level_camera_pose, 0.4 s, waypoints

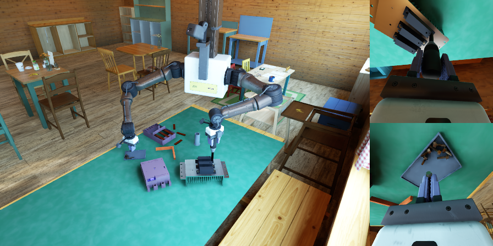R -361 959 1212, 2 100 5, -89 0 45, 4. L 173 775 1047, 1 100 1, 85 -1 53, 37. Base. Camera 1024, 0 53 85, 100 0 0
R410740553502600505411500545004 L543694512501600501585499553037 B500500500

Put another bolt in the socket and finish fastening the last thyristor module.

R409740554498600504409497542000 L543692512500600500585500553000
